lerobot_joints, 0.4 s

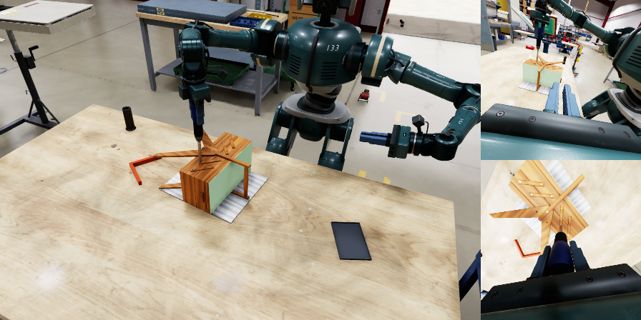R joints 106 33 -94 67 -79 100 -111, 564 -230 333, 0 0 -100, 56 83 0, 35. L joints 39 79 -46 100 -16 71 -93, 396 249 305, 0 -99 -13, -100 0 0, 9. Torso joints 396. Base. Camera 1315 269 860, -72 -34 -61, -43 90 1
{"right_j1.pos": 106.4, "right_j2.pos": 33.0, "right_j3.pos": -94.1, "right_j4.pos": 67.0, "right_j5.pos": -79.2, "right_j6.pos": 99.8, "right_j7.pos": -111.4, "right_grip.pos": 31, "left_j1.pos": 38.7, "left_j2.pos": 78.8, "left_j3.pos": -46.0, "left_j4.pos": 100.3, "left_j5.pos": -15.8, "left_j6.pos": 71.1, "left_j7.pos": -92.7, "left_grip.pos": 8, "t1.pos": 396.0, "forward.pos": 0.0, "left.pos": 0.0, "turn_left.pos": 0.0}

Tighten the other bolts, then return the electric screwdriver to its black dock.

{"right_j1.pos": 106.5, "right_j2.pos": 32.9, "right_j3.pos": -94.0, "right_j4.pos": 66.7, "right_j5.pos": -78.9, "right_j6.pos": 100.1, "right_j7.pos": -111.3, "right_grip.pos": 1, "left_j1.pos": 38.7, "left_j2.pos": 78.7, "left_j3.pos": -46.0, "left_j4.pos": 100.2, "left_j5.pos": -15.9, "left_j6.pos": 71.1, "left_j7.pos": -92.7, "left_grip.pos": 9, "t1.pos": 395.7, "forward.pos": -0.1, "left.pos": -0.2, "turn_left.pos": 0.0}
